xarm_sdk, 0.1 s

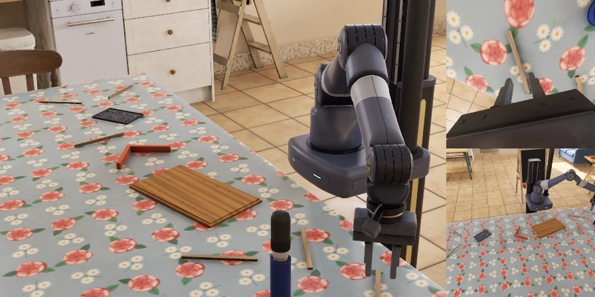R 345 559 54, 0 -1 -100, 78 -63 0, 35. Base. Camera 1059 1389 773, -39 -83 -40, -90 44 -3
arm.set_servo_cartesian([345.1, 559.2, 53.7, 179.7, 0.4, 51.2])
arm.set_gripper_position(271)
base.move(0.0, 0.0, 0.0)

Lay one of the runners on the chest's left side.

arm.set_servo_cartesian([346.0, 562.9, 43.8, 179.8, 0.0, 51.1])
arm.set_gripper_position(294)
